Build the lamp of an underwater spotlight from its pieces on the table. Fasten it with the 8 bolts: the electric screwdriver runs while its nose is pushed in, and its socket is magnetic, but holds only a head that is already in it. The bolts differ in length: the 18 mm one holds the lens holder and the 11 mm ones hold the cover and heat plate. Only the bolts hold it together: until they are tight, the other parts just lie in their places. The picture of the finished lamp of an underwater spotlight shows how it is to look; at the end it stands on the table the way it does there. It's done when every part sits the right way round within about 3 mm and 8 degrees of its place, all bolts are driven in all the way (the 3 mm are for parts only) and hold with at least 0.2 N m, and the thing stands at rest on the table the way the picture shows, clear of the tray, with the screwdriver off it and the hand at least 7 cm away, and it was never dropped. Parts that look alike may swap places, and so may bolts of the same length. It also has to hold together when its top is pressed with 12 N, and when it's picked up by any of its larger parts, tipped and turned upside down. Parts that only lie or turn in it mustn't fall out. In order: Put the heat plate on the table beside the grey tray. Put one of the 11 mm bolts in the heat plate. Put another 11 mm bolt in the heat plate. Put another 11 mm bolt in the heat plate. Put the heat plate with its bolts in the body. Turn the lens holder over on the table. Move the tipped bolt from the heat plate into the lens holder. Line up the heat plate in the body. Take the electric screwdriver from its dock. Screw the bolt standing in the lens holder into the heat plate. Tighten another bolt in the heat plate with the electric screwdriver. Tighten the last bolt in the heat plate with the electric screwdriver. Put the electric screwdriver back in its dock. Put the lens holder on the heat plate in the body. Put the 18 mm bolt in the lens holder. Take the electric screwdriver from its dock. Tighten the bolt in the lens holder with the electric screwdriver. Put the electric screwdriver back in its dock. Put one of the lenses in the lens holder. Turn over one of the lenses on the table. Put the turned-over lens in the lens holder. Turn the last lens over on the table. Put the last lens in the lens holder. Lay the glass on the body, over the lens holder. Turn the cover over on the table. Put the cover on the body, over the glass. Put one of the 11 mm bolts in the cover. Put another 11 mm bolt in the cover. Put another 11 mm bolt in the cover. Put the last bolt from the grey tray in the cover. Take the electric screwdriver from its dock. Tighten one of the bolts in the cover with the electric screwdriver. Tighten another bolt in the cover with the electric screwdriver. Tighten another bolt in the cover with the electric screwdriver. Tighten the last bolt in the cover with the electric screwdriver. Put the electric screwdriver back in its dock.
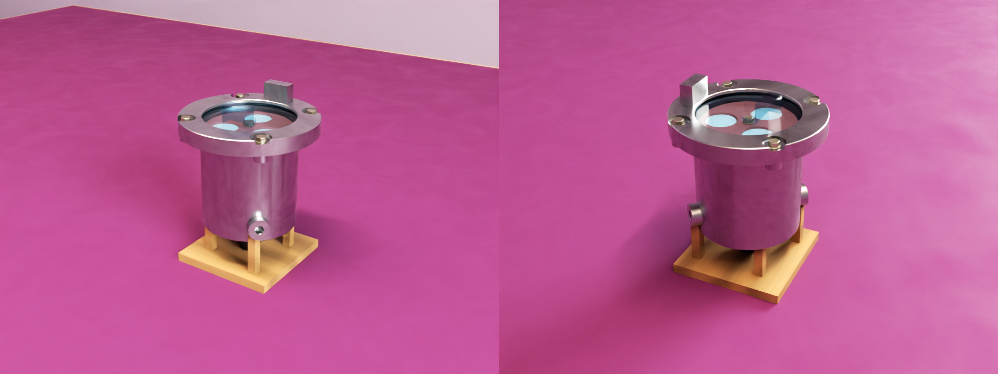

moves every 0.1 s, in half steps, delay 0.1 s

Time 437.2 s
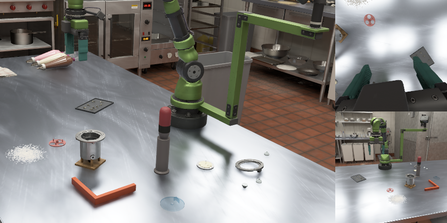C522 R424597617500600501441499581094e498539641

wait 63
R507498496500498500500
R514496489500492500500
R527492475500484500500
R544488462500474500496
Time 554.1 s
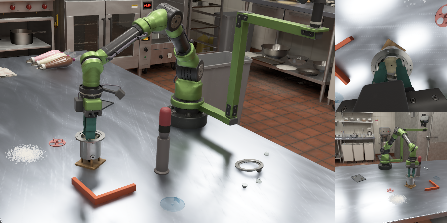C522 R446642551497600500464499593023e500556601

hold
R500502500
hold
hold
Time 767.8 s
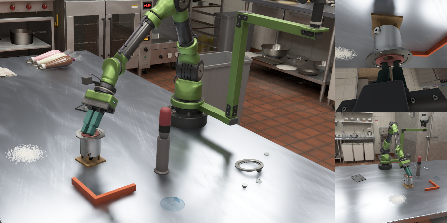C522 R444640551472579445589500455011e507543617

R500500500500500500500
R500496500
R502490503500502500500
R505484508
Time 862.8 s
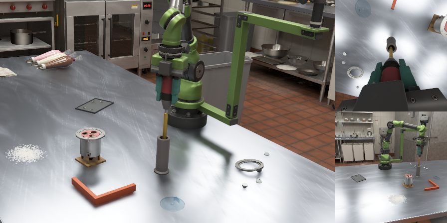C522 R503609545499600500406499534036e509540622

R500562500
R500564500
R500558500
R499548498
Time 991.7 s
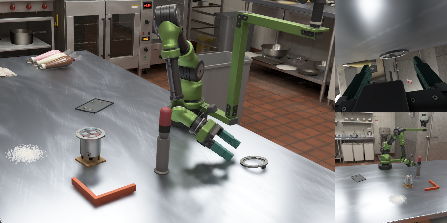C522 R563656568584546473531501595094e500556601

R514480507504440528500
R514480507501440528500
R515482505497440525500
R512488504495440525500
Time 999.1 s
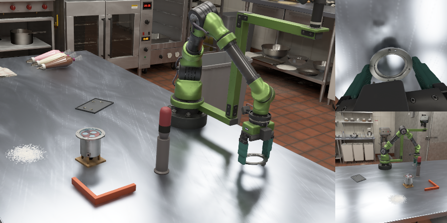C522 R576660563500600500413500452090e529553598

R454478451500544500500
R440488436500556500500
R433498429500562500500
R431502426498566501500
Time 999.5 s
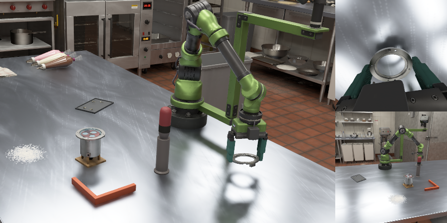C522 R565656552500600500401500486090e525552599

R429500427499566503500
R432500427500566500500
R432502427500566500500
R431502426498566501500
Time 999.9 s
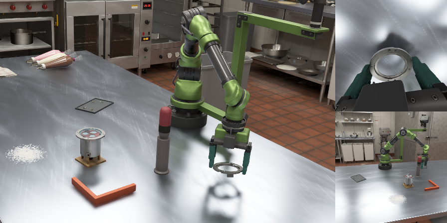C522 R548657533500600501410499543090e521558593

R429502427498564501500
R438504433500558500500e485540469
R448510441498550501500
R460520457498538501500
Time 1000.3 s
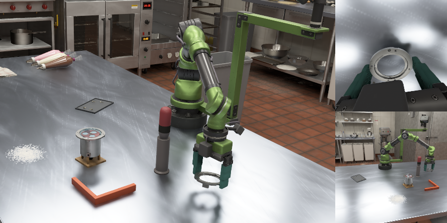C522 R536657520499600501434499575090e519564588

R475524473500524500500
R487524487500510500500
R498520497
R500512500
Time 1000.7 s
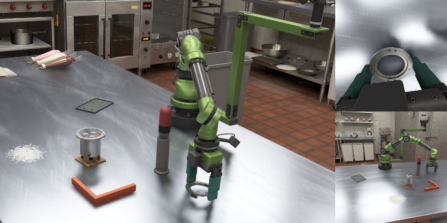C522 R531663515499600501446499584090e518571583

R501506502
R500502500
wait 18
R500502500500500500514
hold
hold
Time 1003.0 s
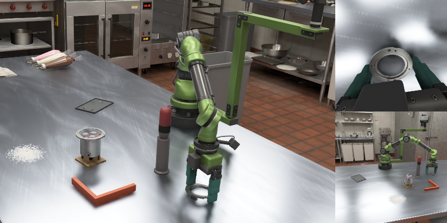C522 R531664515499600501446499584090e518572583

hold
hold
hold
R500496500
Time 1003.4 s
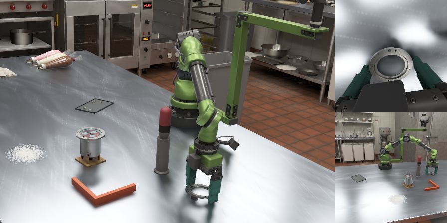C522 R531664515499600501446499584094e518572583

R500490500
R501482502500498500500
R502470503500492500500
R505462504500480500500
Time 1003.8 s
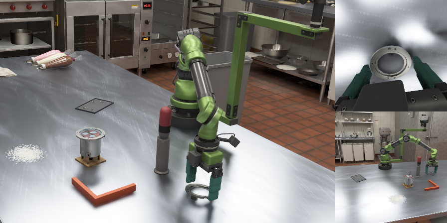C522 R531661515499600501445499583094e518571584

R507458503500466500500
R508458505500456500500
R512464507500448500500
R514470507500442500500
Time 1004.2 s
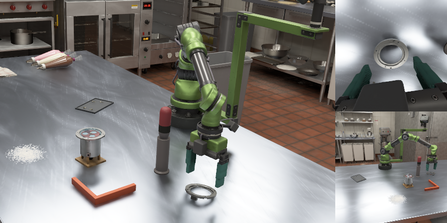C522 R533652516499600500424499565094e518566586

R514472507500440500500
R513476509500440500500
R513480509500442500500
R513486509500442500500
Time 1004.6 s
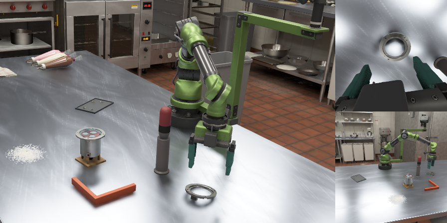C522 R536646518499600500403499524094e517563589

R513492509500440500500
R512496507500440500500
R510500508500442500500
R511504510504442502500
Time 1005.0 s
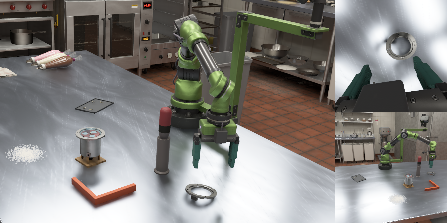C522 R538645519499600499402499479094e516562590

R511504510508442505500e498512489
R511504510512444507500
R506504510518448512500
R505504511522448519500
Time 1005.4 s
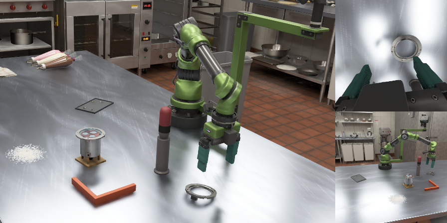C522 R540645522492599507423498436094e518565587

R502504511522450524500
R502504511520450528500
R503504508519450530500
R500506504516450532500e542524487
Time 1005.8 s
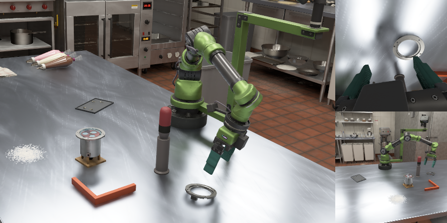C522 R541646524471595514450498413094e526569584

R500512504513450535500e523524488
R502516503510450534500e517520489
R501518502506452534500e513518491
R502522499504452536500e509516492
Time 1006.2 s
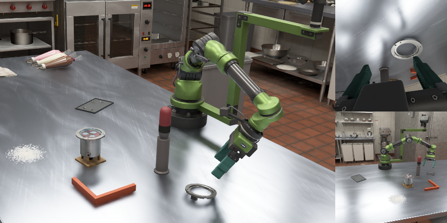C522 R541649525441580504491498400094e533575581

R505522497499450536500e506518491
R507524496497450535500e502518492
R507526493491450534500e498522489
R508528495489452531500e496522491
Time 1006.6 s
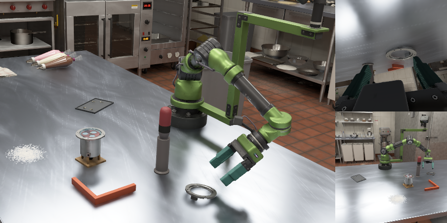C522 R542654524426564480525499403094e534578580

R508524497490458528500
R506518498492468522500e511508498
R504512500494478513500
R502506499495488508500
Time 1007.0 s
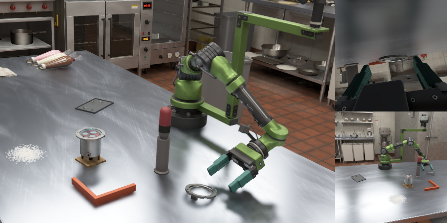C522 R544659523425547453553500415094e535582578

R502502499
hold
hold
hold
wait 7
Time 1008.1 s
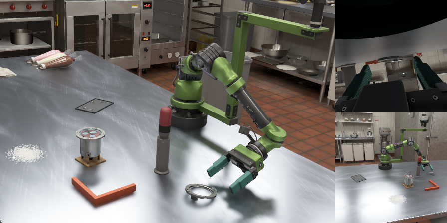C522 R544659523425545451555500416094e536582578

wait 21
R497496502500496500500
R493492504500488500500
R490490506500480500500
R489494509500474500500
R489498512500472500500
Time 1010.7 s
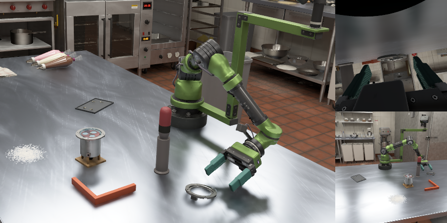C522 R543658524430545445562500421094e533578580

R489502512500472500500
R491506508500480500500
R494510506500488500500e481500500
hold
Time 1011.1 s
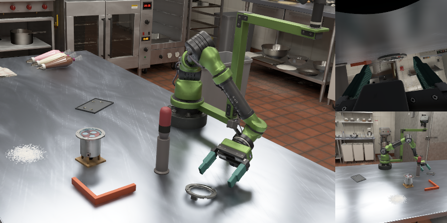C522 R541658527442545432576499435094e526573582

hold
hold
hold
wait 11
R499500498500498500500
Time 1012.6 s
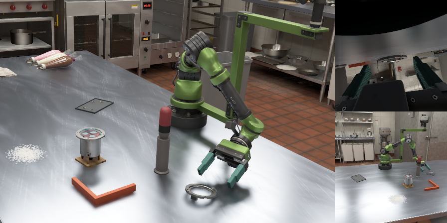C522 R541659527443545431577500436094e525574581

R494498490
R484494479500496500500e494488506
R473492465500494500500
R466490458500492500500
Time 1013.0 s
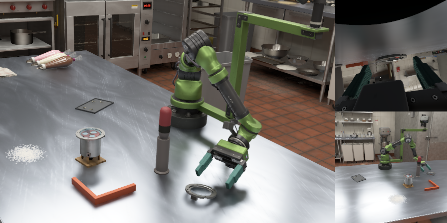C522 R537658522446545429579500439094e523572582

R464490454500492500500
R466494458500492500500
R476502470500494500500
R486510483500496500500
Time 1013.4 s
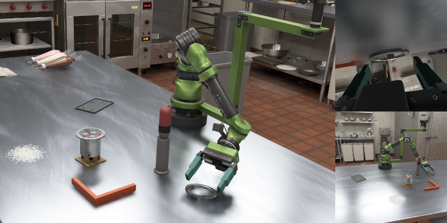C522 R531657514449545427582500443094e518572583

R496516493
R499516498e512504497
R500510500
R500504500e513496501
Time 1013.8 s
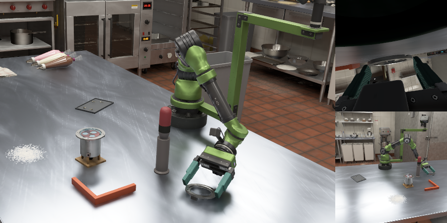C522 R530660513450545426583500444094e518573582

hold
hold
hold
R500500500
hold
R500500500500500500495
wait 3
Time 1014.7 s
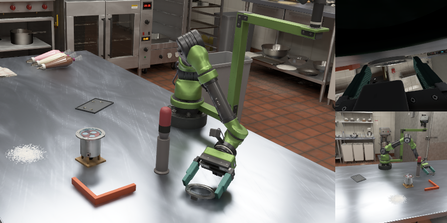C522 R530660513450545426583500444094e519573582

hold
R500500500500500500495
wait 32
R500498500
R500492500
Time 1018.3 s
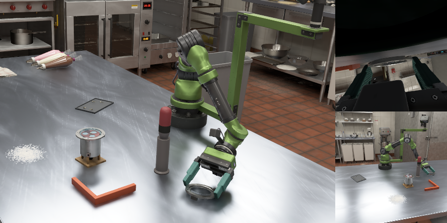C522 R530660513450545426583500444090e519573582

R500482500502502499500
R498464501503510498500
R497450502507522493500
R492444505513536487500
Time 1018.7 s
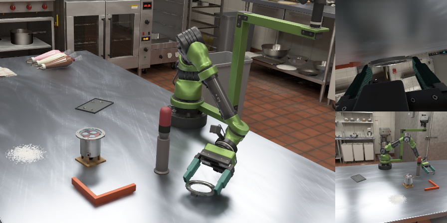C522 R529656513448547429581500441090e519570584

R488446508516548480500
R491448508518554476500e499494506
R493450512517556475500
R496452512515558471500
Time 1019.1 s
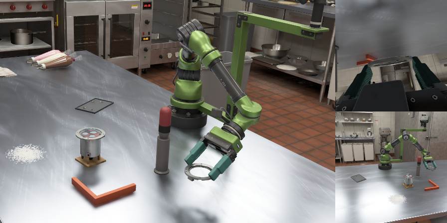C522 R527643515435565460552499414090e519566587

R498452508509558470500
R498452508507558470500
R495456508504558469500
R499464506499556469500e495516489
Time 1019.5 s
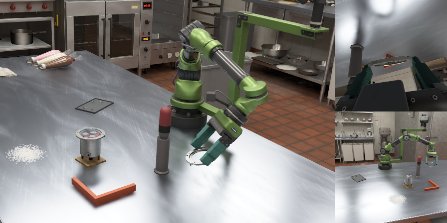C522 R526634517440579490514499401090e521567586

R500472504497558469500
R500480504493558471500
R500488500489558472500
R502494499486558471500
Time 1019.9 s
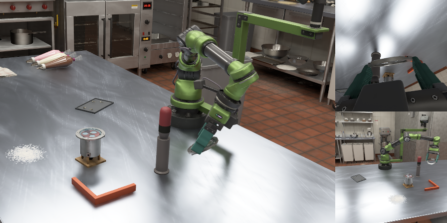C522 R526627518461592511470499405090e520570584

R502498499484558472500
R502500496480556477500e445496514
R500498493479556478500
R500498493478558481500
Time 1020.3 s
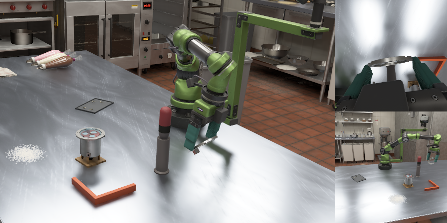C522 R527627518486599510432498427090e510570585

R500498493476558485500
R499498491475558487500
R495496492477558491500
R493498493477558494500e469484529
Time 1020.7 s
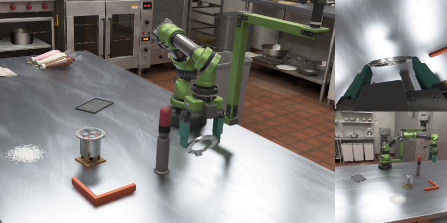C522 R527627516500600495407498464090e499566592

R493498493476560496500
R492498491477560501500
R490500492478558502500
R490508495477558505500e509480513
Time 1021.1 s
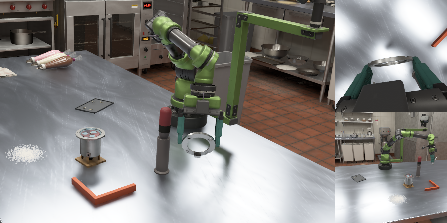C522 R525626514497597477400498508090e495562598

R488516496478558507500
R488524496479558509500
R484532498479560511500
R484538498481560515500
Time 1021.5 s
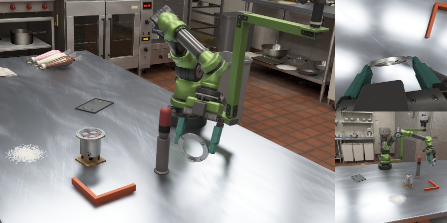C522 R523630513479592466414499550090e499558599

R486542500484558515500
R487544501485558517500e547530458
R486546504487558520500
R487550506490558521500
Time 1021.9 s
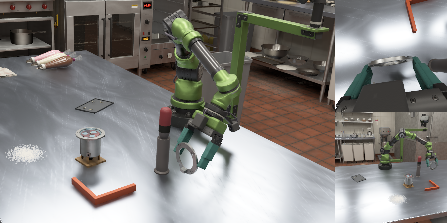C522 R519639513454583470444499583090e509561592

R489550505492556522500
R492546505494550520500
R493540504495540515500
R494532502497524509500
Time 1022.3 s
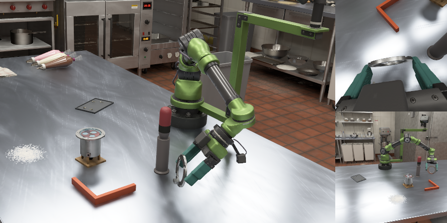C522 R517650514432573490484499599090e522574581

R498526501499512506500
R506518501
R513512501
R519506500
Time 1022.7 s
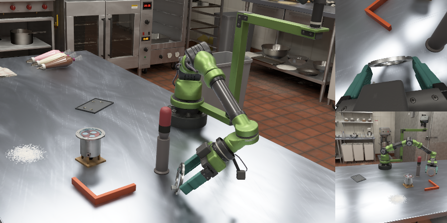C522 R517656514428569497496500600090e527581578

R524506501
R524508501
R524508501501500497500
R524508501502500492500
